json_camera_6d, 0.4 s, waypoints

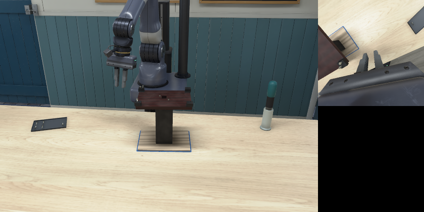R -158 -89 1204, -10 93 35, -96 -19 22, 19. Base. Camera 649, -1 -90 -43
{"arm": {"position": [-0.158, -0.089, 1.204], "rotation": [-0.271, 0.310, -0.911, -0.957, -0.186, 0.221], "gripper": 0.019}, "base": [0.000, 0.000, 0.000]}

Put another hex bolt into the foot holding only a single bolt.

{"arm": {"position": [-0.267, -0.034, 1.240], "rotation": [-0.146, 0.685, -0.714, -0.988, -0.141, 0.066], "gripper": 0.019}, "base": [0.000, 0.000, 0.000]}
